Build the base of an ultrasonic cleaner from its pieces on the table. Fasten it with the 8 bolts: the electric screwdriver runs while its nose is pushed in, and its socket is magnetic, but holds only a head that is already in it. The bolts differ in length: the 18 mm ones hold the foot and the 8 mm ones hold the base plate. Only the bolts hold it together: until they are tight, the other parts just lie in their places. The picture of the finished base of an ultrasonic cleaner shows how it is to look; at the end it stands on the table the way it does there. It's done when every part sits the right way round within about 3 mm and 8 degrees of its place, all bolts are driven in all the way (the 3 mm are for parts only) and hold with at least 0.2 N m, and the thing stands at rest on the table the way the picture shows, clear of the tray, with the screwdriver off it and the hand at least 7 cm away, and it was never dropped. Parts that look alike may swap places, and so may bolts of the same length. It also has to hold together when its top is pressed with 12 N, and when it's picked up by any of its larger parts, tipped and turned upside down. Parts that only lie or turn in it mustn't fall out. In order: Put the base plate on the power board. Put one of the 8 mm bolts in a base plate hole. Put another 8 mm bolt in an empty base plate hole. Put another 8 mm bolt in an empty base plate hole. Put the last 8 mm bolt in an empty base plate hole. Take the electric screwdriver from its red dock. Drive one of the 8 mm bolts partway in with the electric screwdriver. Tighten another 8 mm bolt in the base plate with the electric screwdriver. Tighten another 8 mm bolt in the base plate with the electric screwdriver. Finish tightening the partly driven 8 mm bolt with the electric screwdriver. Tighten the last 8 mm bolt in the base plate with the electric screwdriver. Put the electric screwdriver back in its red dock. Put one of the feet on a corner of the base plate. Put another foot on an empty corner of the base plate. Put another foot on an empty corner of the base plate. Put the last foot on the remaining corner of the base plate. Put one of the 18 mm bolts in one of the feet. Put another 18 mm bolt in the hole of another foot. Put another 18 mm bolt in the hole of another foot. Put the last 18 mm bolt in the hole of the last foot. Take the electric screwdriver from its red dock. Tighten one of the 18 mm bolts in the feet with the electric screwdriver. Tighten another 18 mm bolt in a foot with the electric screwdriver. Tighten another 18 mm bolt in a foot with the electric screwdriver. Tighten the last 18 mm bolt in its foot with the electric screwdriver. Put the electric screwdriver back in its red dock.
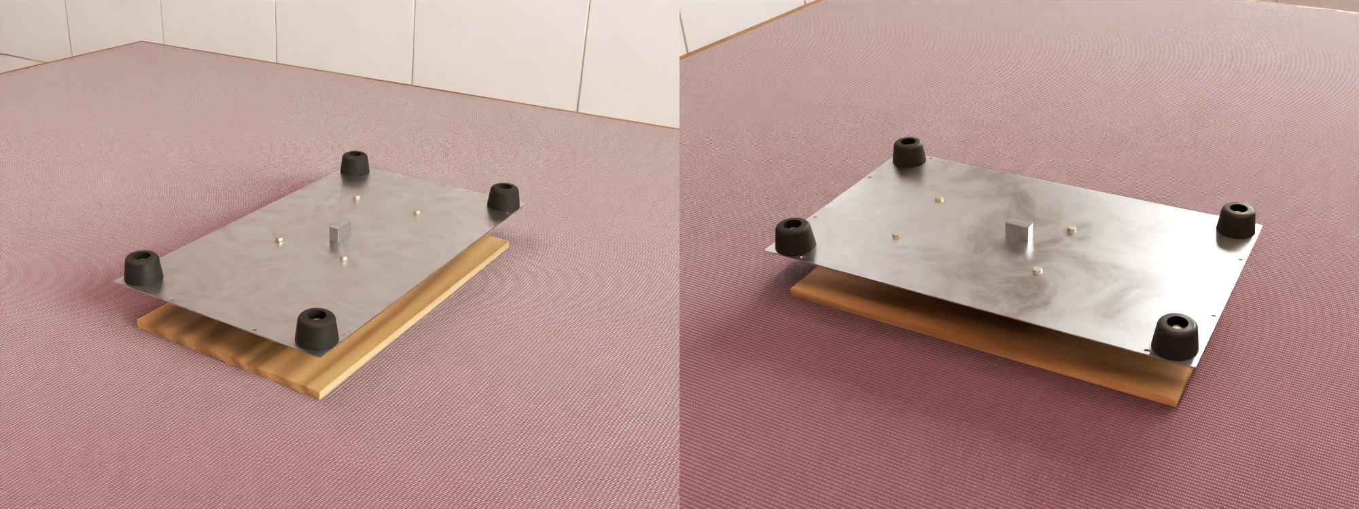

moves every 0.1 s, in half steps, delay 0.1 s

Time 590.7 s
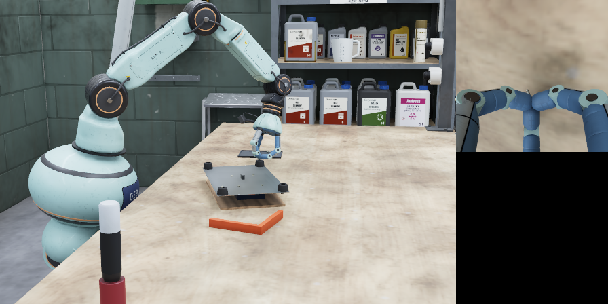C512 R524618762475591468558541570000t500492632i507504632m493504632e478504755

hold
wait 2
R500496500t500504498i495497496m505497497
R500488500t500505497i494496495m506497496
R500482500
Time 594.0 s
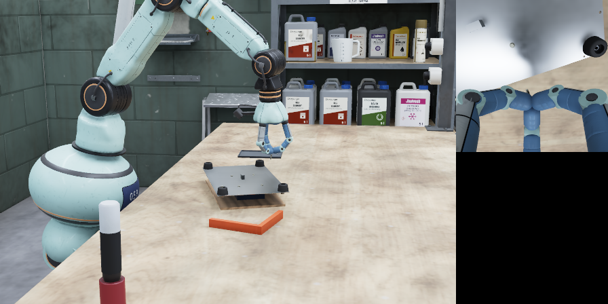C512 R529597684506600507564490576000t500492632i507504632m493504632e461489714

R510502401513500487500
R510502403513500487500
R510504401513500487500m500499500
R506508406513500487500
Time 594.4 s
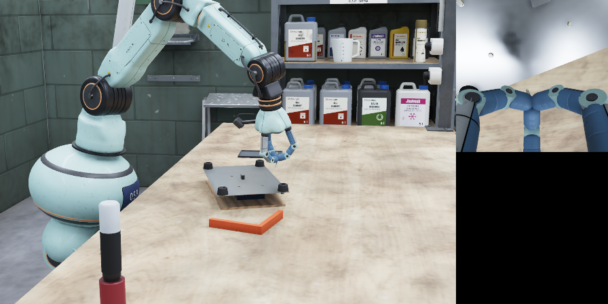C512 R531598662515597518562477575000t500492632i507504632m493504632e463496700

R502516416514500489500i499500500m501500500
R501520434510502492500
R502518456506502494500
R503514474502500496500
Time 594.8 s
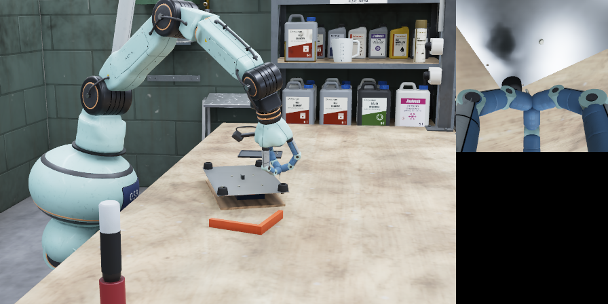C512 R532601648521594526561467572000t500492632i507504632m493504632e465506689

Rm501499499
hold
hold
hold
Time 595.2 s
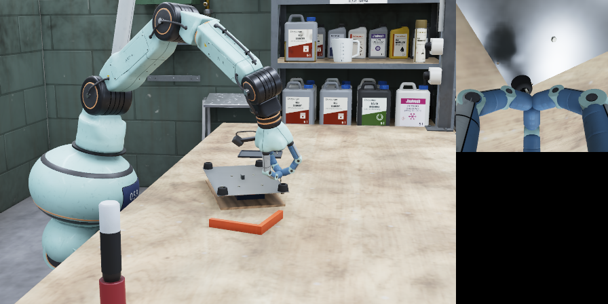C512 R532602647521594526561466572000t500492632i507504632m493504632e465507688

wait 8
R502502500
R502506500
R502510498
R504510498
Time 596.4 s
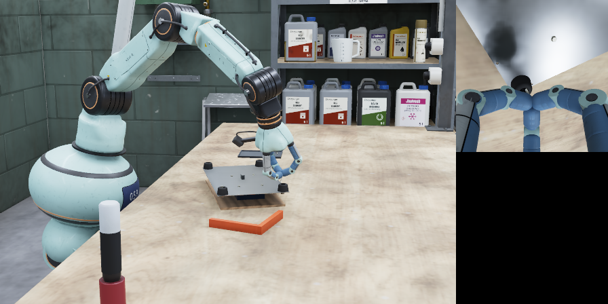C512 R532603647521594526561467572000t500492632i507504632m493504632e465508688

R502510498m502500500
hold
R500508500502500500500
hold
